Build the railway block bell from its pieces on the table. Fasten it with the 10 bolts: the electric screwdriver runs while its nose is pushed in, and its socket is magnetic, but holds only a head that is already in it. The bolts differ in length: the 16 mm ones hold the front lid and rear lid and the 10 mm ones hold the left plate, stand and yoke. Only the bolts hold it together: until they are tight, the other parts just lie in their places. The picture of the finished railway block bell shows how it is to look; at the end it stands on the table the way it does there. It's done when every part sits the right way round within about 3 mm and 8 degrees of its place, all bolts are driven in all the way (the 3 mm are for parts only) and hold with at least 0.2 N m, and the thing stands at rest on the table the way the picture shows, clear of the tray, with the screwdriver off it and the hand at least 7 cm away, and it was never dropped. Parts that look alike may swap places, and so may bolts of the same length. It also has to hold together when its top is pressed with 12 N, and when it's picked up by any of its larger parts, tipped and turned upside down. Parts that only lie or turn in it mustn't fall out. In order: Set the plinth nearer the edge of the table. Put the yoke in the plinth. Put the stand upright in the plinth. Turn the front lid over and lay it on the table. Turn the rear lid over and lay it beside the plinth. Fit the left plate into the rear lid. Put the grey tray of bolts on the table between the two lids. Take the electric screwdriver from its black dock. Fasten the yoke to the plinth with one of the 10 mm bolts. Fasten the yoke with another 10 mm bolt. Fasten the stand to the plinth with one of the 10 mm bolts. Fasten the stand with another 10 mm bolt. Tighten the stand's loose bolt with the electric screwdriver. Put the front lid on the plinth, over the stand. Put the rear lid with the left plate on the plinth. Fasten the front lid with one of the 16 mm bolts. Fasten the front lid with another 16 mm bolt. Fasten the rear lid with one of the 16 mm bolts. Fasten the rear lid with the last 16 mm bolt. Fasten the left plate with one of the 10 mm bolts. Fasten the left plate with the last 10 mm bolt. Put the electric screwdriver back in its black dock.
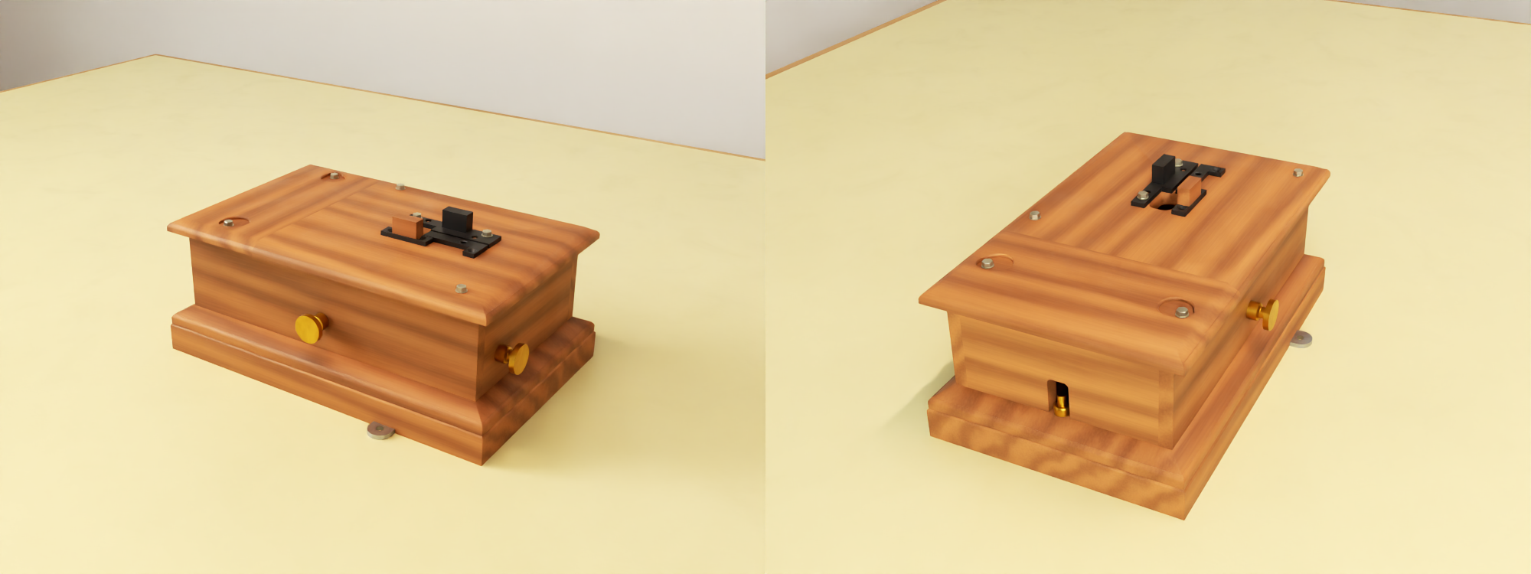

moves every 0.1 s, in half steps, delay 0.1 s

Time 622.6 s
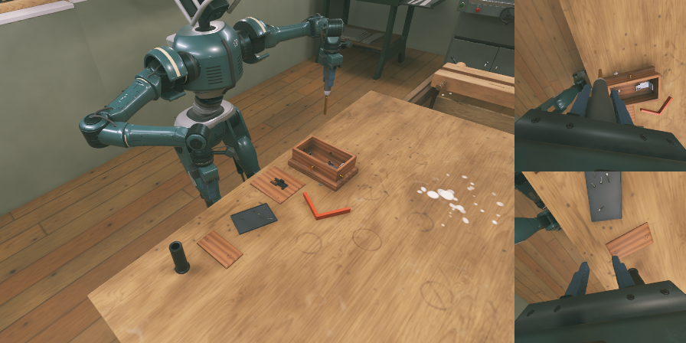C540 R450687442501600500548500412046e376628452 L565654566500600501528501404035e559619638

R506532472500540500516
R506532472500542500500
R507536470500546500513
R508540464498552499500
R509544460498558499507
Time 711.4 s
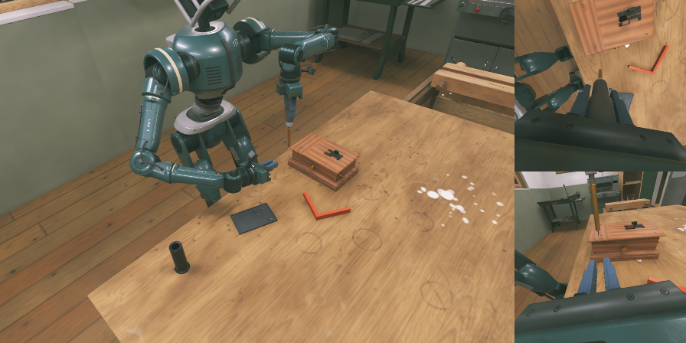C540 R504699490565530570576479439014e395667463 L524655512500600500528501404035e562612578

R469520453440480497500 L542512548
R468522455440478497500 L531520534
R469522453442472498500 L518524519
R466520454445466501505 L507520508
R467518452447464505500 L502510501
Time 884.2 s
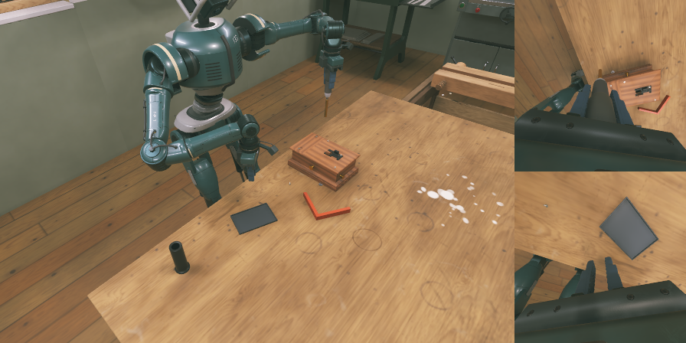C540 R487698474500600500479500402019e415656455 L564654563500600500528500404035e560615636

R579540553498562499500 L500496511
R578538555501562498500
R576538554501560498500
R574538551500558500500
R563536544500552500500
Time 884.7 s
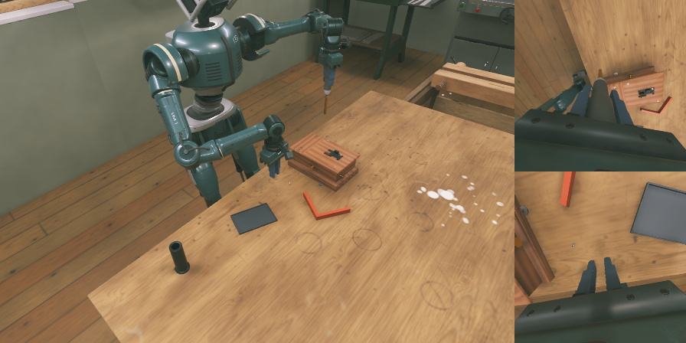C540 R507708488500600500430500429016e436665468 L565653566500600501528501404035e558614639

R552532536499542497500
R535534525499528497500
R522538514501516498500 L500498500
R508534506500508500500
R504522502
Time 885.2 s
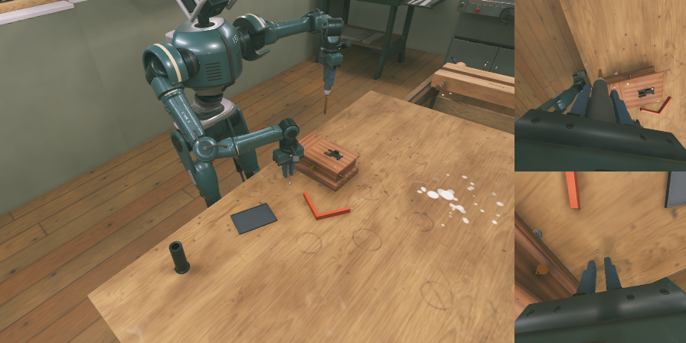C540 R520718497500600500410500456016e446669479 L565653566500600501528501404035e558614639

hold
R500502500
hold
hold
hold
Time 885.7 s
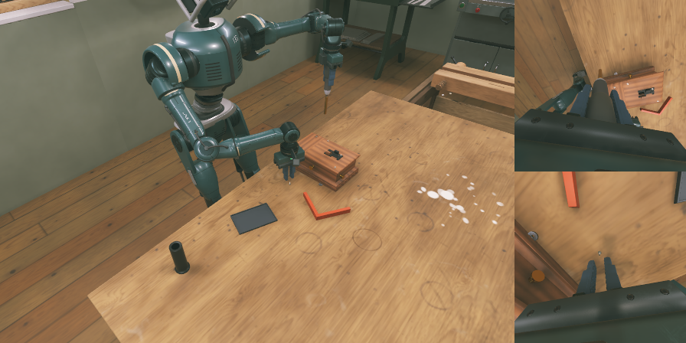C540 R520721497500600500410500457016e447669480 L565654566500600501528501404035e558614639

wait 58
R501500498
R501504492
R502510486
R500516485
R500516489
R496514494
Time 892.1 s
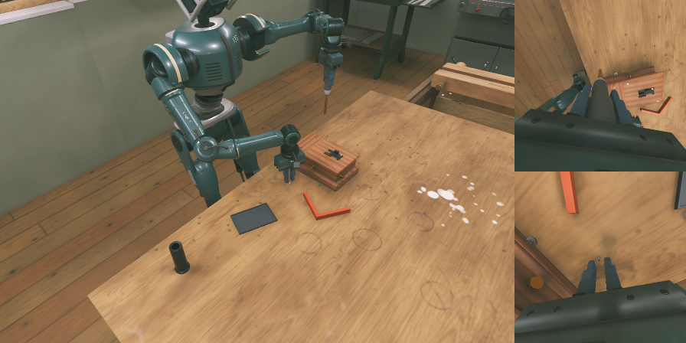C540 R520723495500600500410500457016e446669480 L565654566500600501528501404035e558614639

R494508495
R493504497
R493500497
R491500496
R491500496
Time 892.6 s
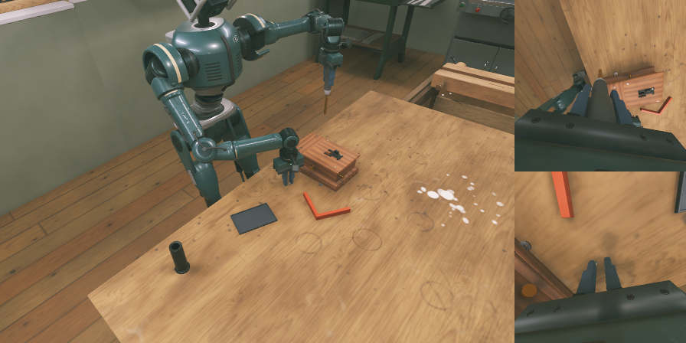C540 R519725493500600500410500457016e445670479 L565654566500600501528501404035e558614639

R493498497
R495492498
R494482499
R496476500
R498476499
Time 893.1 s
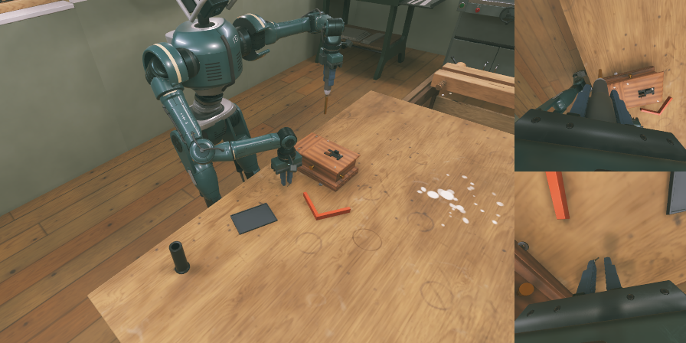C540 R517723493500600500410500457016e443670478 L565654566500600501528501404035e558614639

R498482499
hold
R500498500
hold
hold
